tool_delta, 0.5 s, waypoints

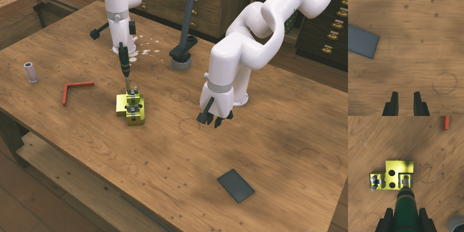R -190 676 986, 0 100 0, -12 0 99, 35. L 141 756 712, 0 100 0, -83 0 56, 21. Camera 947, 0 72 69, 100 -1 0

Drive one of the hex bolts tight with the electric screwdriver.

R499501505499501500466 L501499501501500500500
